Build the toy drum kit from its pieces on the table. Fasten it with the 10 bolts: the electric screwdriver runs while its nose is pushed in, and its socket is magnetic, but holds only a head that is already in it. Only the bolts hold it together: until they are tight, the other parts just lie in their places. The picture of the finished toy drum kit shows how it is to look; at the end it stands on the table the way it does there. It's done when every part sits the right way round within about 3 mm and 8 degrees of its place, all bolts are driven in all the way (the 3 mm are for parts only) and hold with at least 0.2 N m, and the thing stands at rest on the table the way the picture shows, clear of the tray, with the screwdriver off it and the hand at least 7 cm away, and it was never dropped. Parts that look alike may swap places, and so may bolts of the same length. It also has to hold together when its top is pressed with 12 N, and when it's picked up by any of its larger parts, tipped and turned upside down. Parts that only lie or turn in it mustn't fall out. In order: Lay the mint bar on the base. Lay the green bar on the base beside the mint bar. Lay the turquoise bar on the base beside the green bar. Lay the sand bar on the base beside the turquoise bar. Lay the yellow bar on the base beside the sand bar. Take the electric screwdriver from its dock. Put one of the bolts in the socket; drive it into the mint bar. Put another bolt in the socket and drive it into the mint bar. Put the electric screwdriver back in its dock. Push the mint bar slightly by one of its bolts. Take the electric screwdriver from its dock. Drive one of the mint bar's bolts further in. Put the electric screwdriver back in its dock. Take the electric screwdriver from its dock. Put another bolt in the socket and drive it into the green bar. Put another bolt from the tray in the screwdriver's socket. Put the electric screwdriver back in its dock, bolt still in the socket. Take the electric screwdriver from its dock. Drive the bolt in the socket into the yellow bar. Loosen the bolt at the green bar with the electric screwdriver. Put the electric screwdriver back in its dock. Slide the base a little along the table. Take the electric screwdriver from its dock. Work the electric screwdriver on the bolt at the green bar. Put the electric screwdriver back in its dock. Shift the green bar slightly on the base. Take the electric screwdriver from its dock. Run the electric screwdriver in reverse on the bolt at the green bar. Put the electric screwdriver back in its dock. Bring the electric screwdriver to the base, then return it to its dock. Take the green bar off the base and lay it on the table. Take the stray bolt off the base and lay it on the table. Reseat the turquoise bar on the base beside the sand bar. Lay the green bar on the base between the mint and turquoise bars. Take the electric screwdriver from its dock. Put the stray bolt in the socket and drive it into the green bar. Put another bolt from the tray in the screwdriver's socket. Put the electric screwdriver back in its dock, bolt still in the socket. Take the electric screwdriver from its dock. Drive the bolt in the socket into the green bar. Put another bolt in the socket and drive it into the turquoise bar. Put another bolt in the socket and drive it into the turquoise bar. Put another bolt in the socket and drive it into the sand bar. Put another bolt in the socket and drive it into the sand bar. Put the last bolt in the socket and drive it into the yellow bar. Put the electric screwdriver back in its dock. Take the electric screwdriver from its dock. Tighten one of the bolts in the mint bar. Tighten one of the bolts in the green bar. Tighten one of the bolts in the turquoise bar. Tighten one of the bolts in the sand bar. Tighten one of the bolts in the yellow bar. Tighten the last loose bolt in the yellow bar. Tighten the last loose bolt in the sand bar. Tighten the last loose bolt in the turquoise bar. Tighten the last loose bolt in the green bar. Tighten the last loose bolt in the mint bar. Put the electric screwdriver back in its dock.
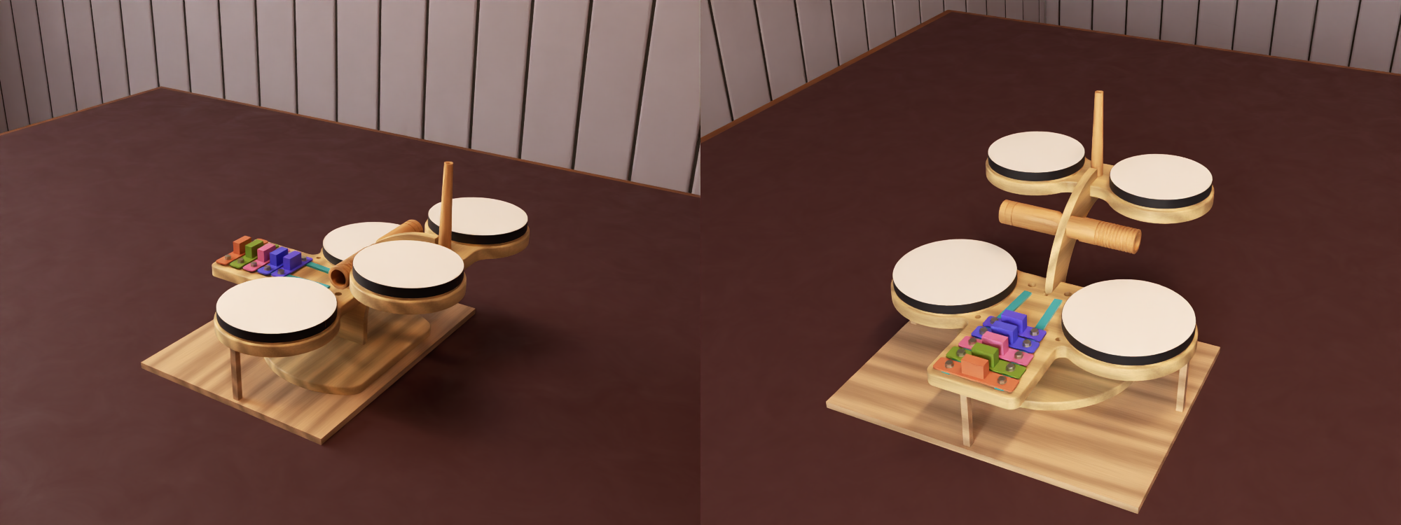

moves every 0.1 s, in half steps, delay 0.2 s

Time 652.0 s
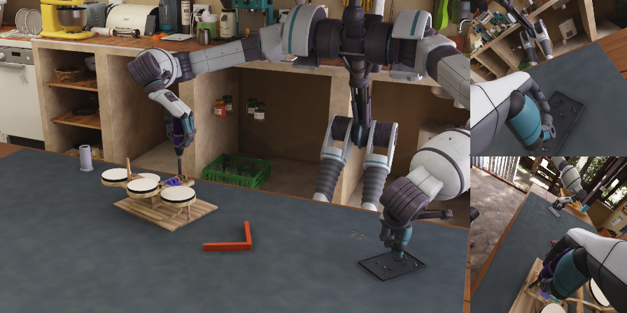C521 R454648661501600500578499437025t522536653i533580654m509581654e445615783 L602689558504600503496503400000t524455633i527428636m509446593e672602598

Rt501525492
hold
hold
hold
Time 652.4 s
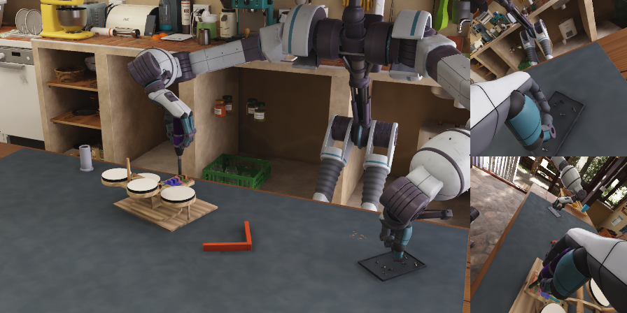C521 R454648661501600500578499437025t522536653i533580654m509581654e445615783 L602689558504600503496503400000t524455633i527428636m509446593e672602598

hold
hold
hold
Rt501524492
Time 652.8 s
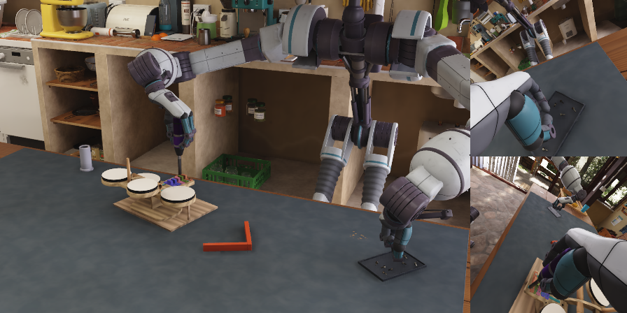C521 R454648661501600500578499437025t522536653i533580654m509581654e445615783 L602689558504600503496503400000t524455633i527428636m509446593e672602598

hold
hold
hold
Rt501525492
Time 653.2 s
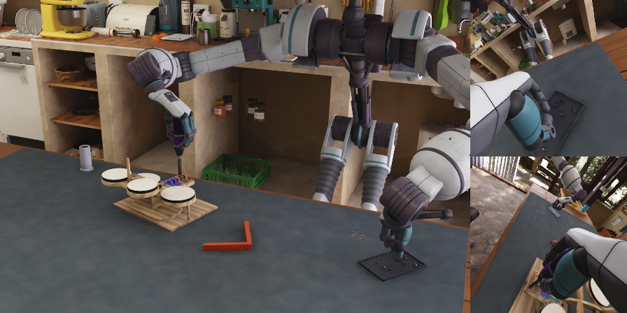C521 R454648661501600500578499437025t522536653i533580654m509581654e445615783 L602689558504600503496503400000t524455633i527428636m509446593e672602598

hold
hold
hold
hold
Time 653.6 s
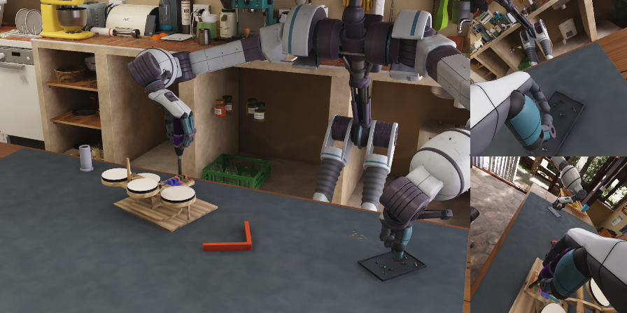C521 R454648661501600500578499437025t522536653i533580654m509581654e445615783 L602689558504600503496503400000t524455633i527428636m509446593e672602598

Rt501524492
hold
hold
hold
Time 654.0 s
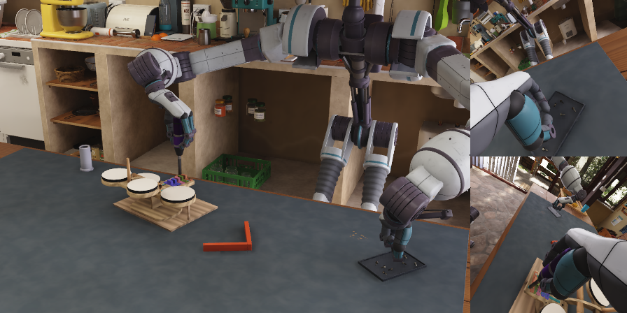C521 R454648661501600500578499437025t522536653i533580654m509581654e445615783 L602689558504600503496503400000t524455633i527428636m509446593e672602598

R500494500
R501490502498502501500
R502482503497512499500
R501474506497526499500
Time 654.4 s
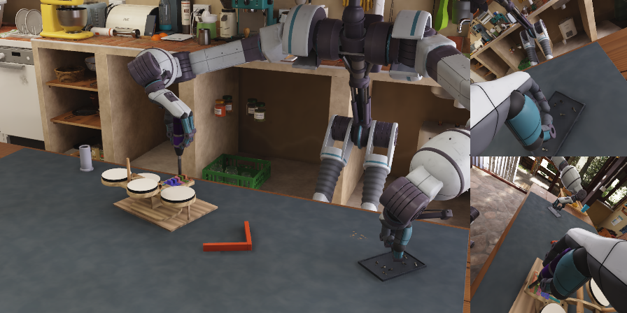C521 R454647661501600500578499437025t522536653i533580654m509581654e445615783 L602689558504600503496503400000t524455633i527428636m509446593e672602598

R501476506496544498500
R500480504496558500500
R499486503496564500500t501525492
R500488500497568499500
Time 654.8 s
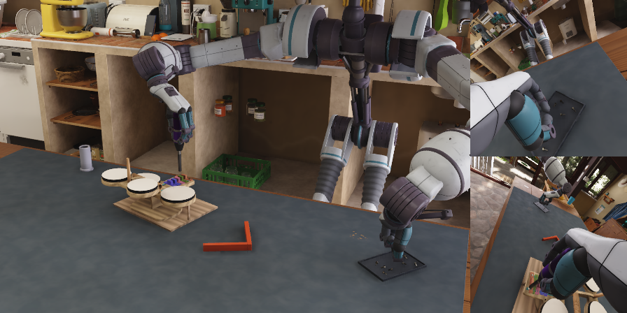C521 R454643662501600498556498417025t522536653i533580654m509581654e445606793 L602689558504600503496503400000t524455633i527428636m509446593e672602598

R502492499497568499500
R503494498498568501500
R504498500498568501500
R503498498498570501500t501524492
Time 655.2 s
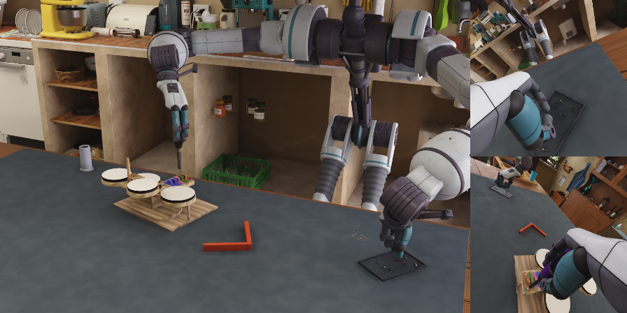C521 R454642662500600497511497401025t522536653i533580654m509581654e445592802 L602689558504600503496503400000t524455633i527428636m509446593e672602598

R502498499498570501500
R502498499498568501500
R502498499499568503500
R503498498501570502500e494582445
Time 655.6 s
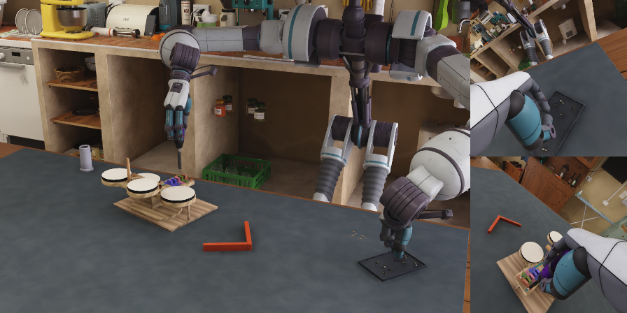C521 R455642662499600497462497407025t522536653i533580654m509581654e445594802 L602689558504600503496503400000t524455633i527428636m509446593e672602598

R502498496501570502500
R500498496502568503500
R501500497502566503500
R501498497502564503500
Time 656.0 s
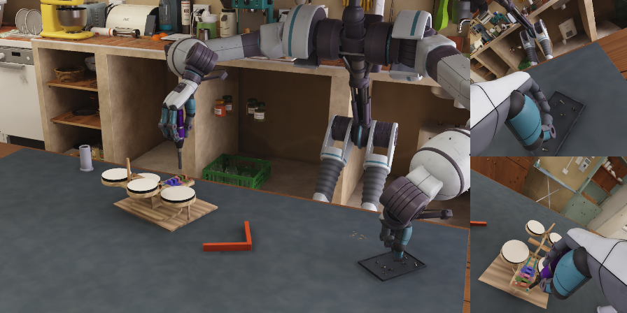C521 R455642661498600498419497441025t522536653i533580654m509581654e445611789 L602689558504600503496503400000t524455633i527428636m509446593e672602598

R501496497503550501500
R502496496503532501500t501525492
R502498499504516502500
Rm499485494
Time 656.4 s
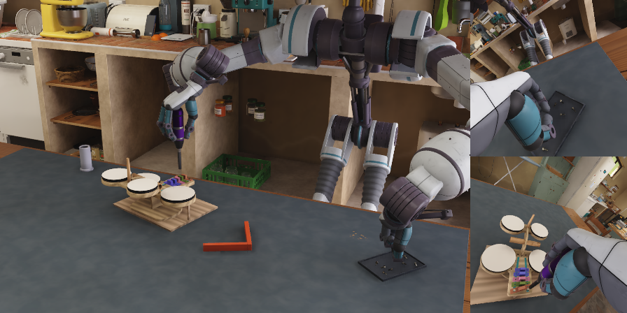C521 R455641661498600499405497468025t522536653i533580654m509581654e446623775 L602689558504600503496503400000t524455633i527428636m509446593e672602598

R501498502501502502500
hold
Rt501524492
hold
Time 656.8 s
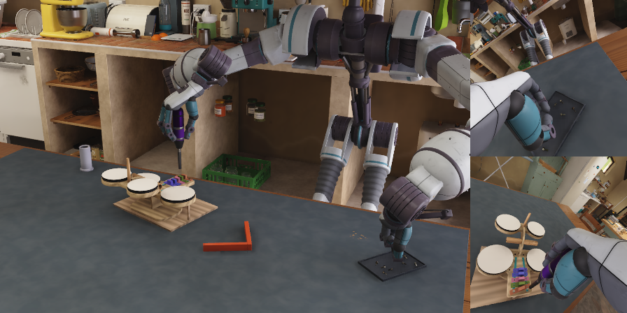C521 R455642661496600500405497470024t522536653i533580654m508581654e446624773 L602689558504600503496503400000t524455633i527428636m509446593e672602598

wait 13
R500500500
R500504500
R500510500t500525492
R500516500
R498516501
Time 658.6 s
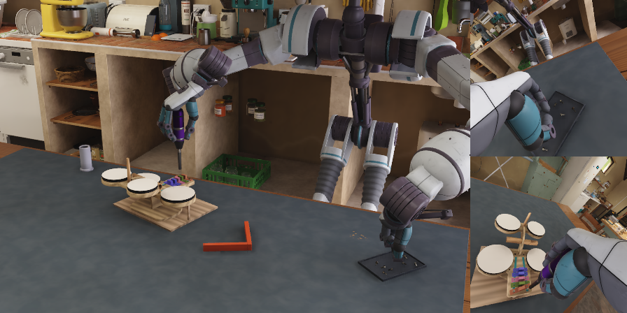C521 R455643661496600500405497470024t522536653i533580654m508581654e446624773 L602689558504600503496503400000t524455633i527428636m509446593e672602598

R498512501t501524492m500485494
R500506500
R502502499
R502500499
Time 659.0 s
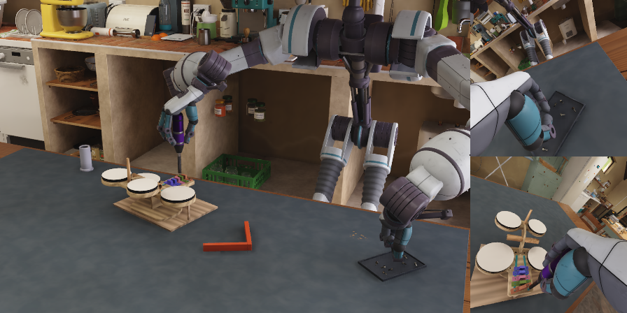C521 R455646661497600500405497470024t521536653i533580654m509581654e447625774 L602689558504600503496503400000t524455633i527428636m509446593e672602598

hold
hold
hold
hold
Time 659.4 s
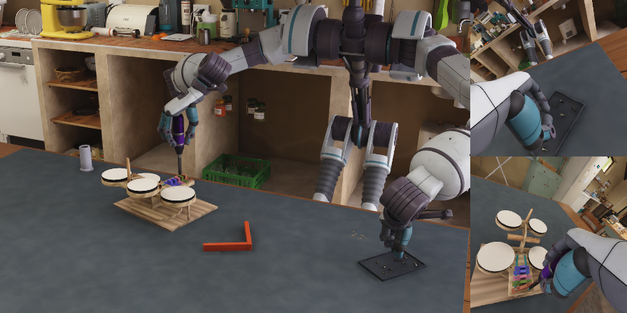C521 R455646661496600500405497470024t521536653i533580654m509581654e447625774 L602689558504600503496503400000t524455633i527428636m509446593e672602598

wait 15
Rt502524492
R500498500
R500500500
hold
R500500500
R500500500
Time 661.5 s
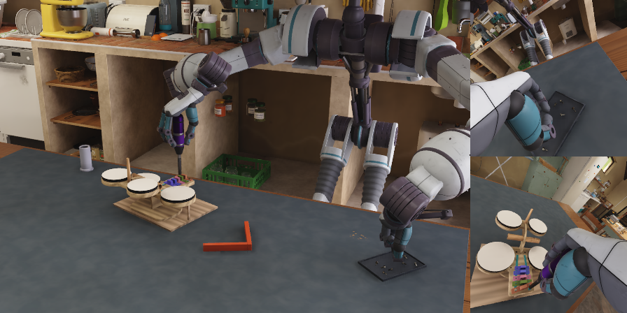C521 R455647661496600500405497470024t522536653i533580654m509581654e447625774 L602689558504600503496503400000t524455633i527428636m509446593e672602598

R500502500
hold
R500502500500498500500
R500500500500488500500t501525492
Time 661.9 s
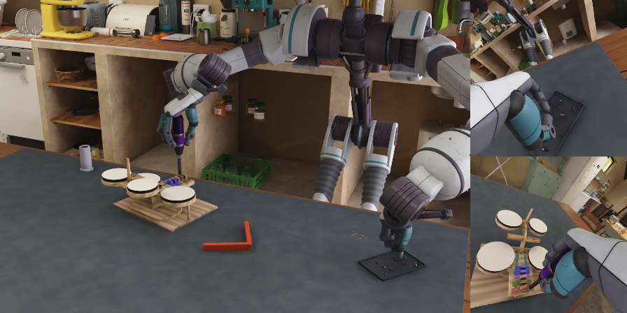C521 R455647661496600500405497470024t522536653i533580654m509581654e447625774 L602689558504600503496503400000t524455633i527428636m509446593e672602598

R501498502500474500500
R502500503500464500500
R502500503500462500500
R499500503499462498500
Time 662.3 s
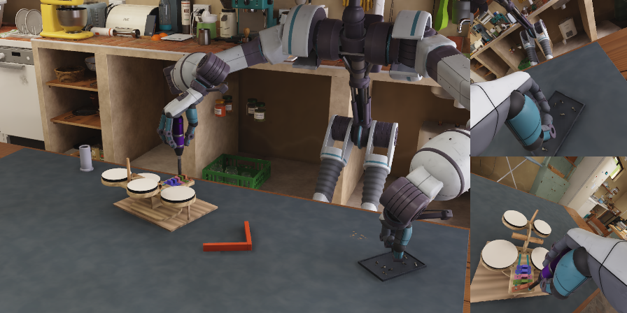C521 R455648661496600500411497456024t522536653i533580654m509581654e446621780 L602689558504600503496503400000t524455633i527428636m509446593e672602598

R499500503499462498500
R499502503499462498500
R501500502497462499500
R500500500499462498500
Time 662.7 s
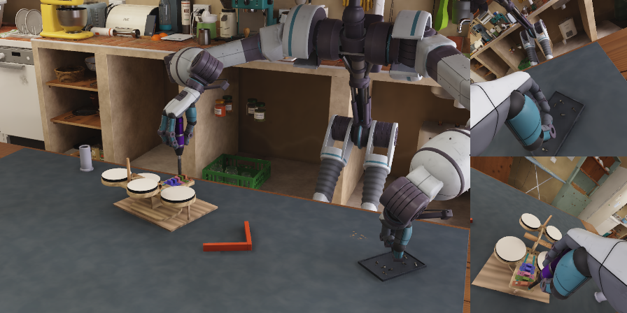C521 R455648661496600499426497433024t522536653i533580654m509581654e445612790 L602689558504600503496503400000t524455633i527428636m509446593e672602598

R500500500499462498500
R501502502499464498500
R501500502499464498500
R502500503499462498500
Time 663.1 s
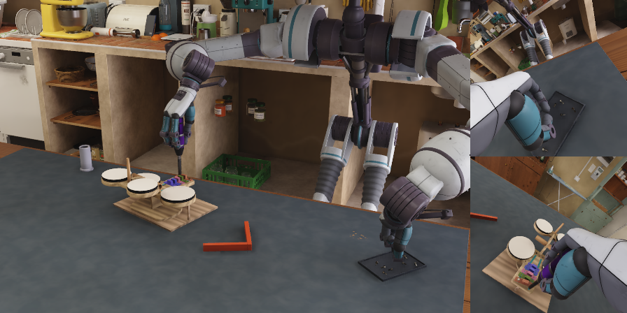C521 R455648661497600498446497416024t522536653i533580654m509581654e445603797 L602689558504600503496503400000t524455633i527428636m509446593e672602598

R499500503497462499500
R499502503499462498500
R498500501499462498500
R498500501499462498500
